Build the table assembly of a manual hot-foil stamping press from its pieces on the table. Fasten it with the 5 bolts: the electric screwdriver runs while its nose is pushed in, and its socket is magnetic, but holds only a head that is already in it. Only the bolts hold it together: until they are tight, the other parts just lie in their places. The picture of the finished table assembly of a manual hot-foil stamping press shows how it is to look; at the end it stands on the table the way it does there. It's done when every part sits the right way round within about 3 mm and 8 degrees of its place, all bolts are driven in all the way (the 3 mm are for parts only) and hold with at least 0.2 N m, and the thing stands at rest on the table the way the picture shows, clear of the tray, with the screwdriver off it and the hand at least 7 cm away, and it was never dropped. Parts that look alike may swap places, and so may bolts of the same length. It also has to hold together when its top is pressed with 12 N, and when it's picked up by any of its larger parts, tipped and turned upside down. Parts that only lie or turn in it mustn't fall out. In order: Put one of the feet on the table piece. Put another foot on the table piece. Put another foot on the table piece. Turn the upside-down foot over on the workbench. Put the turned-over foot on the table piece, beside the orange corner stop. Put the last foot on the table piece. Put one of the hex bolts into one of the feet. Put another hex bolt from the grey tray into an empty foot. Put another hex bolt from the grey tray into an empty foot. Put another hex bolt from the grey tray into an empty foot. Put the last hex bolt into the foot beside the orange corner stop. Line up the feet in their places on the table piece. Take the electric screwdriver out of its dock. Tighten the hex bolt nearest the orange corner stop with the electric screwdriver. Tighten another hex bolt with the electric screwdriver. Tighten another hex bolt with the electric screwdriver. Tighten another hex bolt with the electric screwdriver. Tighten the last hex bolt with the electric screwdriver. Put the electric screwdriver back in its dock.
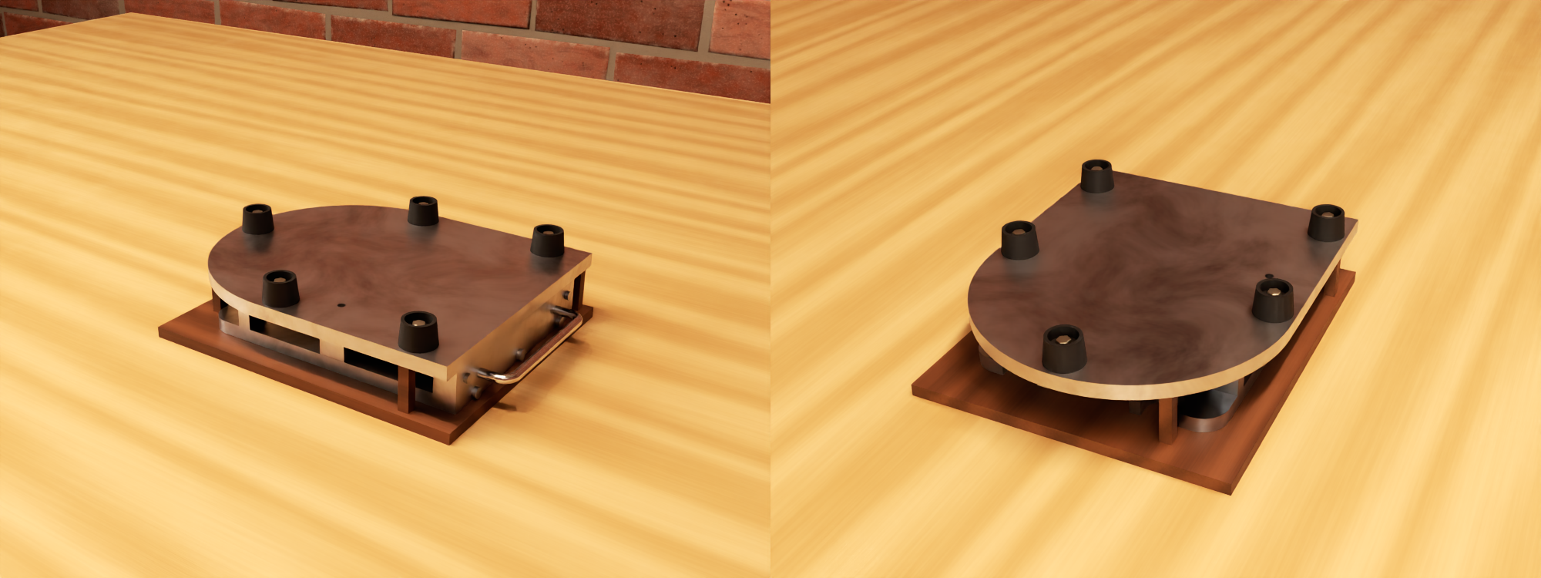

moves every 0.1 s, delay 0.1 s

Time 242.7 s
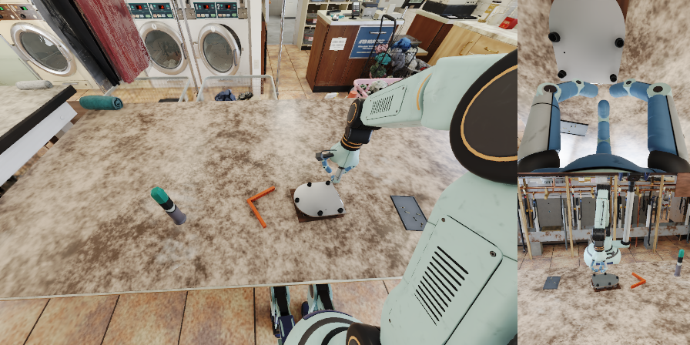C551 R574626349499600499536501593020t500482632i515509632m485509632e558517277

R544501485500513500500
R545500486499513500500t500502499i497498499
R545499485499512499500t500502499m502499499
R545500485500512499500t500500501i502502502m498501502
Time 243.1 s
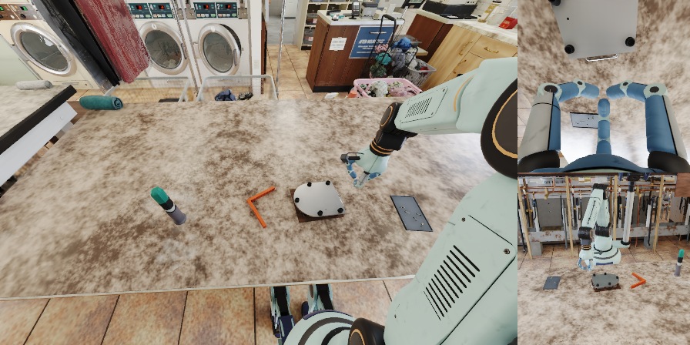C551 R593625343499600499553502585012t500485631i511506630m488507630e563516276

R546500485500513499500i503502502m498501502
R547499486500513499500
R547499486500512499500
R546501486499512499500
